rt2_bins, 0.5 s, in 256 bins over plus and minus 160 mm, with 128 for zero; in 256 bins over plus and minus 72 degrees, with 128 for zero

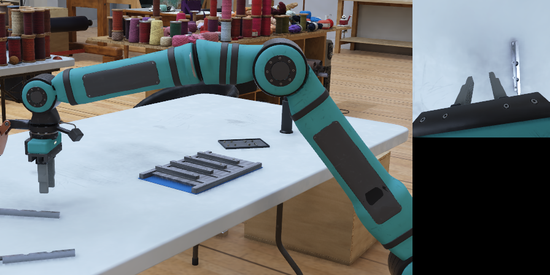R 849 445 46, -1 0 -100, -47 88 0, 36. Base. Camera -322 1526 572, 54 -81 -25, -83 -56 2

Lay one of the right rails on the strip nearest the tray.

0 113 175 124 128 128 128 198 128 128 128
